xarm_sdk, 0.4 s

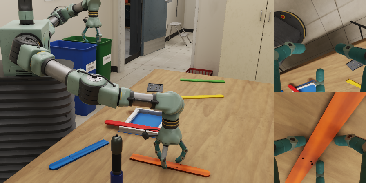R 582 -501 773, 0 2 -100, 50 87 1, 60, tips 0 -38 140, 33 19 140, -33 19 140. L 329 427 1050, 0 0 -100, 45 89 0, 64, tips 0 40 142, 35 -20 142, -35 -20 142. Base. Camera 303 -1504 1421, 14 93 -34, 99 -15 2
right.set_servo_cartesian([581.7, -501.4, 773.1, 179.3, -0.5, 150.2])
right.set_gripper_position(360)
right.move_thumb(0.0, -37.9, 139.7)
right.move_index(33.0, 19.0, 139.9)
right.move_middle(-33.4, 18.9, 139.6)
left.set_servo_cartesian([328.9, 427.4, 1050.1, 179.9, -0.2, 153.4])
left.set_gripper_position(382)
left.move_thumb(0.0, 40.0, 141.6)
left.move_index(34.5, -20.2, 141.8)
left.move_middle(-34.5, -20.0, 142.3)
base.move(0.0, 0.0, 0.0)

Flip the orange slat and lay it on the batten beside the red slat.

right.set_servo_cartesian([582.4, -500.9, 766.7, 179.3, -0.5, 150.3])
right.set_gripper_position(290)
right.move_thumb(0.0, -33.8, 138.7)
right.move_index(27.0, 16.0, 137.9)
right.move_middle(-27.4, 15.9, 137.6)
left.set_servo_cartesian([328.9, 427.5, 1050.1, 179.9, -0.2, 153.4])
left.set_gripper_position(380)
left.move_thumb(0.0, 39.7, 141.4)
left.move_index(34.5, -20.3, 141.8)
left.move_middle(-34.1, -19.6, 141.8)
base.move(-0.1, -0.2, 0.0)
